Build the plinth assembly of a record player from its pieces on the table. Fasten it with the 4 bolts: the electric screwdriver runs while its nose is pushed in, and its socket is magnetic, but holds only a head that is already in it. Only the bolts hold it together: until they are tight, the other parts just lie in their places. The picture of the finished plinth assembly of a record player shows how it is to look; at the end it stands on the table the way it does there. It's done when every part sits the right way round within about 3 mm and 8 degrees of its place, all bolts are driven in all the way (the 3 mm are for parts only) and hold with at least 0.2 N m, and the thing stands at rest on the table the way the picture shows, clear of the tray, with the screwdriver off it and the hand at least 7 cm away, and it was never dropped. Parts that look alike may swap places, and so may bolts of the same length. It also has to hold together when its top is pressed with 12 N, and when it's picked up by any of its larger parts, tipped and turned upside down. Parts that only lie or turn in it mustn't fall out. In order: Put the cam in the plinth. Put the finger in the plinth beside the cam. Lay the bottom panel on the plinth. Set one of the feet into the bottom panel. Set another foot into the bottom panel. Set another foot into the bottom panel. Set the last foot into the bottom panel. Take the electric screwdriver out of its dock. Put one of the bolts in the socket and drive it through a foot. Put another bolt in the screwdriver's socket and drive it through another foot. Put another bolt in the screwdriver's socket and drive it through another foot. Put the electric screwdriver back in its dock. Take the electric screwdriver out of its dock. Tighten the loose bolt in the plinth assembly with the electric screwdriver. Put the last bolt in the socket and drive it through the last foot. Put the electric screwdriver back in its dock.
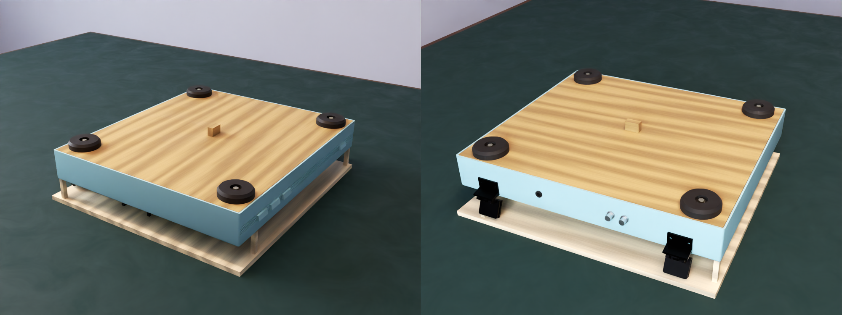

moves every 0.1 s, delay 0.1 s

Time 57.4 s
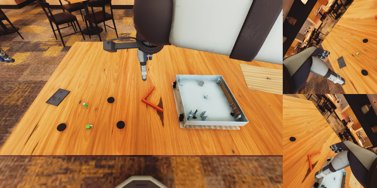C550 R506563327500600500500500600081t513490603i518589604m503589605r489590602e556504254 L405555314500600500500500400081t513510603i518411604m503411605r489410602e453503248 E500550

hold
Li499500500m500506500r500501500
Li498500500m500528495r500517501
Li496500500m501547477r501544490
Li496500500m502544463r502554465
Lm502525466r502539456
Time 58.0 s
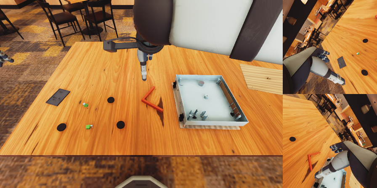C550 R506563327500600500500500600081t513490603i518589604m503589605r489590602e556504254 L405555314500600500500500400068t513510603i515411604m503448593r490440599e453503248 E500550

Lm502508480
Lm500502493
Lm500501495r500500495
Lr500499496
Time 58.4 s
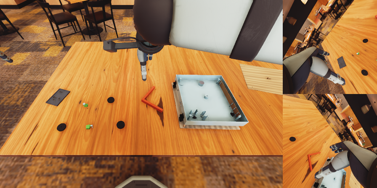C550 R506563327500600500500500600081t513490603i518589604m503589605r489590602e556504254 L405555314500600500500500400060t513511603i513412604m505463566r492467559e453503248 E500550

hold
hold
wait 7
Lt500499500i500501500
L502503500500502500500t500496501i500504501
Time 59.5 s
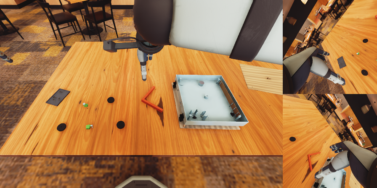C550 R506563327500600500500500600081t513490603i518589604m503589605r489590602e556504254 L405555314500600500500500400060t513511603i513412604m505464562r492466556e453503248 E500550

L504508502500505500500t500493501i500507501e498502509
L506515506500509500500t500491501i500508500e496504517
L508521509500513500500t500489500i500507499
L510526511500517500500t500489500
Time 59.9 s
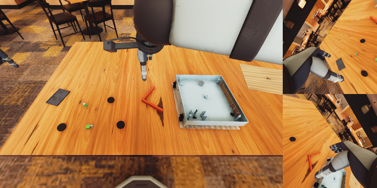C550 R506563327500600500500500600081t513490603i518589604m503589605r489590602e556504254 L406560316500600500490500400046t513502605i513423607m505464562r492466556e452504251 E500550

L511528511501518500500t500489500i500505499
L510529511501518500500t500489500
L511530511500519500500t500496500i500505500
L512530512500519500500t500497500i500505500
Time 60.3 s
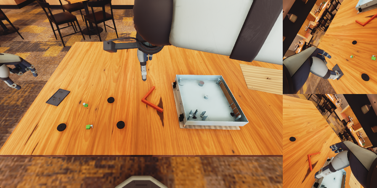C550 R506563327500600500500500600081t513490603i518589604m503589605r489590602e556504254 L410573321500600500465500406031t513490604i513429605m505464562r492466556e446506258 E500550

L513530512500519500500t500498500i500505500
L513529512500518500500t500495500i500505500
L512529512500518500500t501482497i501517497m500500498r500500498
L511530512501519500500t502471492i503527492m500500497e481517520
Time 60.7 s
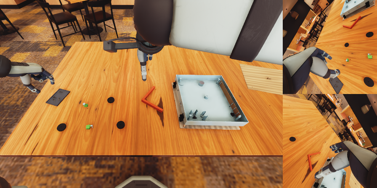C550 R506563327500600500500500600081t513490603i518589604m503589605r489590602e556504254 L415586326500600500441500420024t513486604i513435605m505464562r492466555e440511267 E500550

L510530512501519500500t499503500i499497500m500500501r500500501e479517517
L510530512500518500500t499513502m500500502r500500501e478518515
L511530512500518500500m500500502
L512530512500518500500
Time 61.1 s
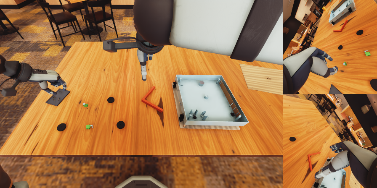C550 R506563327500600500500500600081t513490603i518589604m503589605r489590602e556504254 L419599332501600500421500439018t513481604i513439605m505464562r492466555e432518275 E500550

L512529512500518500500e484524519
L511529512501518500500
L510529513501519500500
L511530513500518500500
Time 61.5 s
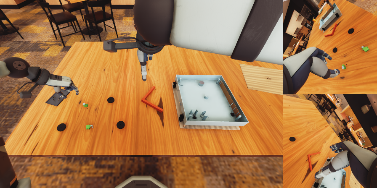C550 R506563327500600500500500600081t513490603i518589604m503589605r489590602e556504254 L424612337501600500407501462024t512487604i512435605m505464562r492466555e425528283 E500550

L512529512500517500500e489534518
L509528509501514500500
L506527506501510500500e491527511
L503524503500506500500
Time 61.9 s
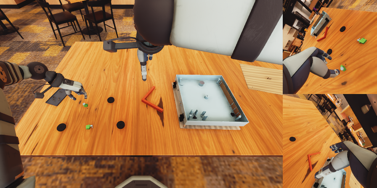C550 R506563327500600500500500600081t513490603i518589604m503589605r489590602e556504253 L427624342501600500401501484025t512487604i512435605m505464562r492466555e421542290 E500550

L501519501
L500511499
L501504499
hold
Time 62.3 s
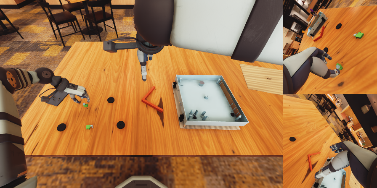C550 R506563327500600500500500600081t513490603i518589604m503589605r489590602e556504254 L428632343501600499401501488025t512487604i512435605m505464562r492466555e420549293 E500550

hold
hold
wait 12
L501503499
L501508499501500501500
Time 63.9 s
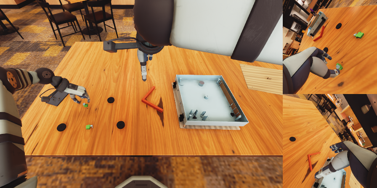C550 R506563327500600500500500600081t513490603i518589604m503589605r489590602e556504254 L428632343501600500401501488025t512487604i512435605m505464562r492466555e420549293 E500550

L500512499
L501514500
L501513500
L500510500
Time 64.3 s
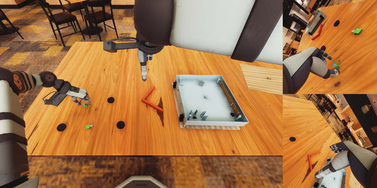C550 R506563327500600500500500600081t513490603i518589604m503589605r489590602e556504254 L428637344500600500401500488025t512487604i512435605m505464562r492466555e420552294 E500550

L500505499
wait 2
Lt500498500i500501500
Lt500494500i500505500
hold
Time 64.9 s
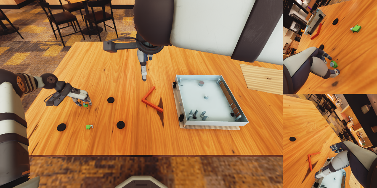C550 R506563327500600500500500600081t513490603i518589604m503589605r489590602e556504254 L427640344500600500401500488024t512486604i512435605m505464562r492466555e420554295 E500550

Lt500495500i500505500
Lt500496500i500505500
Lt500496500
Li500504500
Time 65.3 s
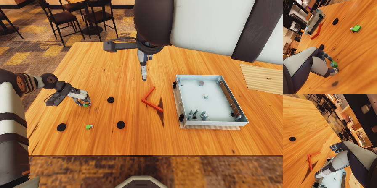C550 R506563327500600500500500600081t513490603i518589604m503589605r489590602e556504254 L427640344500600500401500488016t512480604i513441605m505464562r492466555e420554295 E500550

Lt500497499i500504499m500500499
Lt501493498i501508498m500500497r500500498
Lt501492498i501508498
Lm500500497r500500497
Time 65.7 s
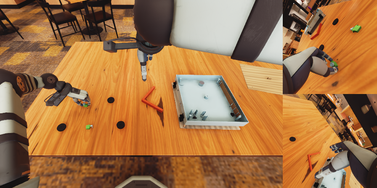C550 R506563327500600500500500600081t513490603i518589604m503589605r489590602e556504254 L427640344500600500401500488012t513478604i513444605m505464561r492466555e420554295 E500550

Lm500500497
Lr500500498
Lm500500497r500500498
Lr500500498
Lm500500497r500500498
Lr500499498
Lm500500498r500499498
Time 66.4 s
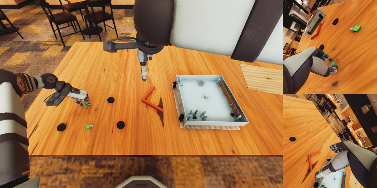C550 R506563327500600500500500600081t513490603i518589604m503589605r489590602e556504254 L427640344500600500401500488011t513478604i513444605m505464555r492466550e420554295 E500550

Lm500499498r500499498
hold
Lm500499499r500499499
hold
Lr500499499
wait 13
Lt500493499
hold
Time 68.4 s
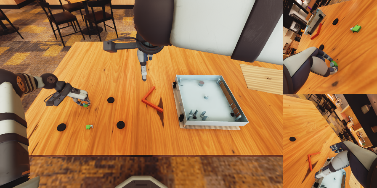C550 R506563327500600500500500600081t513490603i518589604m503589605r489590602e556504254 L427640344500600500401500488012t513478604i513444605m505462553r492464547e420554295 E500550

hold
hold
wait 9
Ri499500500m500496500r500499500
Ri498500500m500476497r500485501
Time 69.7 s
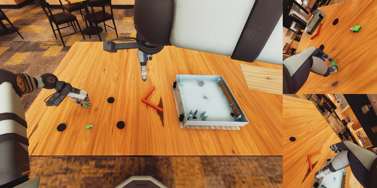C550 R506563327500600500500500600081t513490603i518589604m503589605r489590602e556504254 L427640344500600500401500488012t512478604i513444605m505462553r492464547e420554295 E500550

Ri496500500m501455480r501459492
Ri496500500m502454466r502447467
Rm501471462r502461457
Rr502483465
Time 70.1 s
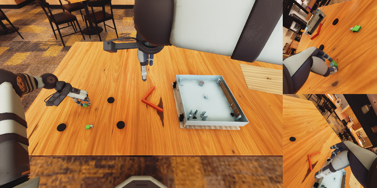C550 R506563327500600500500500600063t513490603i514589604m504542581r490541584e556504254 L427640344500600500401500488012t512478604i513444605m505462553r492464547e420554295 E500550

Rm501498488r501497484
Rr500499494
Rr500500495
hold
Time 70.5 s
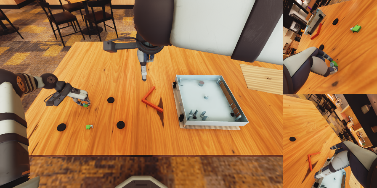C550 R506563327500600500500500600060t513489603i513588604m505537563r492533558e556504254 L427640344500600500401500488012t512478604i513444605m505462553r492464547e420554295 E500550

hold
hold
Lt501492498
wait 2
Lt501493498
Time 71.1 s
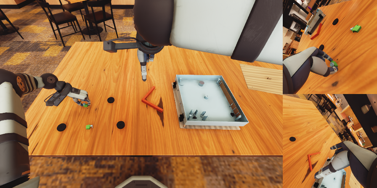C550 R506563327500600500500500600060t513489603i513588604m506537563r492534555e556504254 L427640344500600500401500488011t513477604i513444605m505462553r492464547e420554295 E500550

hold
hold
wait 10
Lt500493498
hold
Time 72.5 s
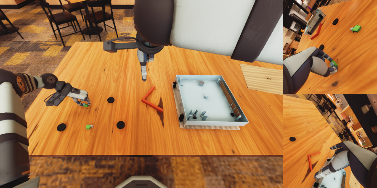C550 R506563327500600500500500600060t513489603i513588604m506537563r492534555e556504254 L427640344500600500401500488011t513477604i513444605m505462553r492464547e420554295 E500550

hold
hold
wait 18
R501500499500500501500t500502501i500498501 L502498499
R502500502499500503500t500505501i500494501 L502492499
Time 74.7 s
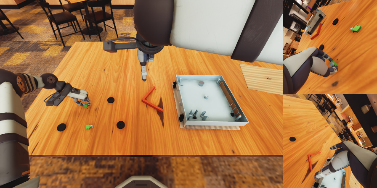C550 R506563327500600500500500600060t513489603i513588604m506537563r492534555e556504254 L427640344500600500401500488011t512477604i513444605m505462553r492464547e420554295 E500550

R503501506498500507500t500508501i500491501e514506515 L502485499
R504501511497499511500t500511501i500490500e524510524 L503475500501499499500t501493499
R504502515496499515500t500510501i500490500 L506468501501499497500
R504502517495499518500i500490500 L512465503501498492500
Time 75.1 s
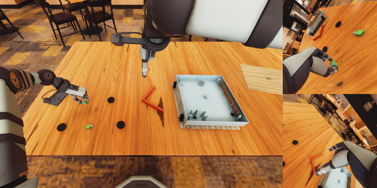C550 R506564330488599496499504600045t513499606i513577605m506537563r492534555e562506259 L428632344501600501401501487011t512477604i513444605m505462553r492464547e420550294 E500550

R504502517495499518500t500506499i500489500 L517467504502496488500
R504503518495498518500t500507499i500489500 L520471506503495486500
R504503517495498519500t500508500i500489500 L521475506503495485500
R504504517495499519500t500509500i500495500 L521476507503496484500
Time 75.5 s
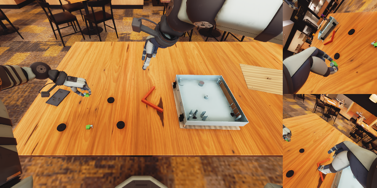C550 R506565338463592488495511599030t513508605i513564606m506537563r492534555e574513268 L436619347518598505403519482011t513477604i513444605m505462553r492464547e416545290 E500550

R504503518495499519500t500510500i500495500 L521476507503496484500e483506491
R502503518495499519500t500510500i500496500 L521476507503495484500
R502503517495499519500t500500499i500498500 L521476507503495485500t500493498
R503503517495499519500t500510498i501487497m500500499r500500499 L521476507503496485500
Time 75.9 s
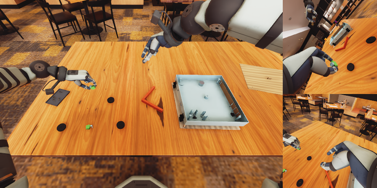C550 R506566345440577481489516598016t513518605i513557606m506537563r492534555e585522275 L445609350540591511412541477011t513477604i513444605m505462553r492464547e410547286 E500550

R504504517495499519500t501521494i503478492m500500497r500500498 L521476507503496485500
R504505517495499518500t502529490i504473487r500500497 L522476506503495484500
R503504517495499519500t502520492i503484492m500500497 L522476505503495484500
R502503518495498519500t499490503i497516505m500500502r500500502 L521476506504495485500
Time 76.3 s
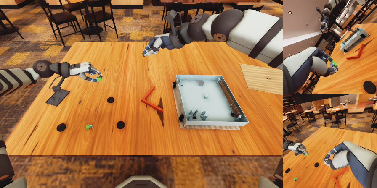C550 R506567353422557474483520596000t513533601i516540600m506537560r492534553e592534282 L454599354558580517425560474011t512477604i513444605m505462553r492464547e408548285 E500550

R502504518495498519500 L521477506504495485500
R501505518495499519500m500500502 L522477507503495484500
R501505518495499519500m500500501 L522477507503496484500
R501504517495499518500 L522477507503496485500
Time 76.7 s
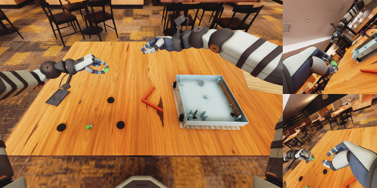C550 R506568361410531469475522594010t512524604i513555605m506537562r492534555e594547288 L463588357573564525442577472011t512477604i513444605m505462553r492464547e407549285 E500550

R501505517495499518500 L522477507503495485500
R501505517495499519500 L523477506503495485500
R500505517494499519500 L524477506503495484500
R498504515495499518500 L524477506503495484500e502513507
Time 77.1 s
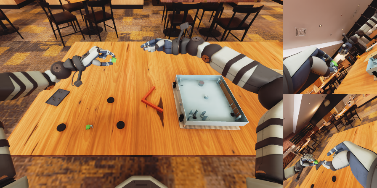C550 R507570369406504466467521592011t512522604i513556605m506537562r492534555e593561294 L473578361583545533462588472011t512477604i513444605m505462553r492464547e408551287 E500550

R494503511496499516500 L522479506503495485500
R484500502497499511500 L518480505503496487500
R477496495498500506500 L516482503503497488500
R478494492499500503500 L512486502502497491500
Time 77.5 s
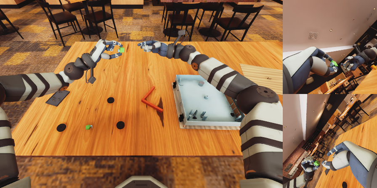C550 R502570372408484464462520590011t512522604i513556605m506537562r492534555e587573298 L482569364588526540483595474011t512477604i513444605m505462553r492464547e410555289 E500550

R483497492 L508491501501498495500
R491499495 L504495500
L501498499500500499500
R500499498
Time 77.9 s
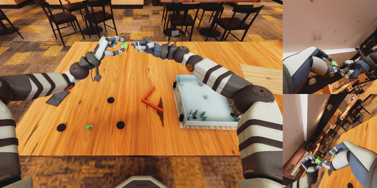C550 R496569370408482465461520590011t512522604i513556605m506537562r492534555e585573300 L485566365589519542491596475011t512477604i513444605m505462553r492464547e412556291 E500550

hold
hold
Lt501493498
hold
Lt501493499
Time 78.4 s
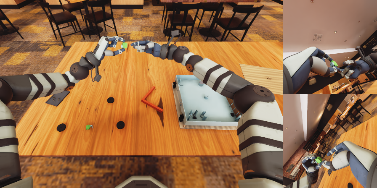C550 R496569370408482465462520590011t512522604i513556605m506537562r492534555e585573299 L484566365589519542491596475011t512477604i513444605m505462553r492464547e412556291 E500550

hold
hold
hold
Lt501493498i501507498
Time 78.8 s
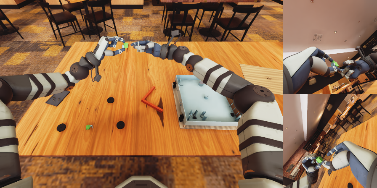C550 R496569370408482465462520590011t512522604i513556605m506537562r492534555e585573299 L484566365589519542491596475006t513474604i513448604m505462553r492464547e412556291 E500550

Lt500496499i500504499
Li500503500
hold
Lt500498500i500502500
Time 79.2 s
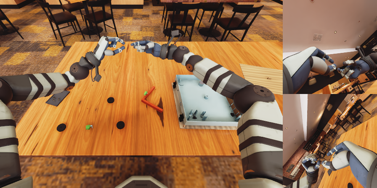C550 R496569370408482465462520590011t512522604i513556605m506537562r492534555e585573299 L484566365589519542491596475000t513469602i514453603m505462552r492464547e412556291 E500550

Lt500498500i500503500
Lt500498500
Lt500498500i500503500
Lt500497499i500503499
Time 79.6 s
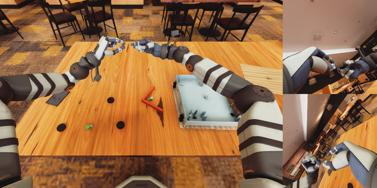C550 R496569370408482465462520590011t512522604i513556605m506537562r492534555e585573299 L484566365589519542491596475000t513467603i514455604m505462552r492464547e412556291 E500550

hold
Lt500497499i501503499
hold
R498499498
R500499498
hold
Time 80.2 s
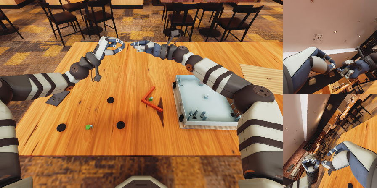C550 R496569370408482465461520590011t512522604i513556605m506537562r492534555e585573300 L484566365589519542491596475000t513466602i515456604m505462552r492464547e412556291 E500550

R502499499
hold
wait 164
R502500499t500502500i500499500 L499499498
R508501502t500505500i500496500 L494498496
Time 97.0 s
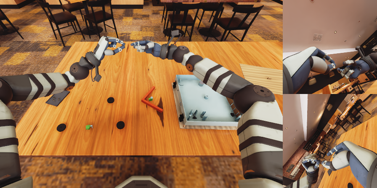C550 R496569370408482465462520590011t512522604i513556605m506537562r492534555e585573299 L484566365589519542491596475000t513466602i515456604m505462552r492464547e412556291 E500550

R516502504500500499500t500501500i500500501 L488497493t500498500i500502499
R528503504502500497500t500499500i500501500 L481499488500500503500t500503501i499497501m500500502r500501502e484499488
R536503501504500493500i500502500 L480503486500501506500t499512502i498488502m500501503r500502505e480498484
R535503493505499488500 L494510488500502511500t499517502i498483502m500501506r500503506
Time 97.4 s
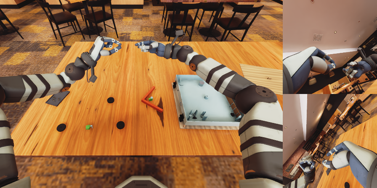C550 R503570372408484465462520590009t512524604i513555606m506537562r492534555e587573298 L480565363588520542490596475000t513466603i514455604m505462553r492464547e408555288 E500550

R530501486507499485500 L510517491499503515500r500502506
R527501483508499483500 L518522494499503517500r500500505
R525500483508499482500 L519521495499503517500m500500502
R523499483508499482500 L518521495499503517500m500500502
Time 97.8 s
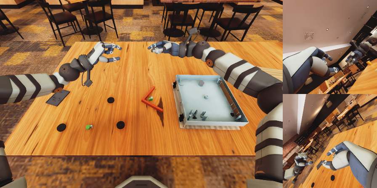C550 R516572368407506463465519592010t512523604i513555605m506537562r492534555e596564293 L481573359584537539471592475018t512482605i513439606m505464558r492467554e407551286 E500550

R523499483507499483500 L518521494499502517500
R523499483507499483500 L518522494500502517500m500500502
R523500483508499482500 L518522495499503517500m500500502
R523500483508499482500 L518522495499503517500
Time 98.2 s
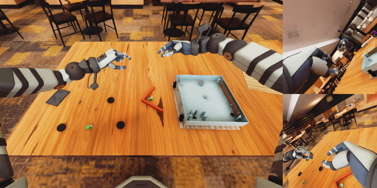C550 R526573362413533465469517593010t512523604i513555605m506537562r492534555e602552285 L488583357574557535448582475020t512483605i512438606m505464560r492466556e413544287 E500550

R523501483508499482500 L519522494499502517500
R523501482507499483500 L519522494499502517500
R523500483507499483500 L518522495499503517500
R522500483507499482500 L518523495500503517500
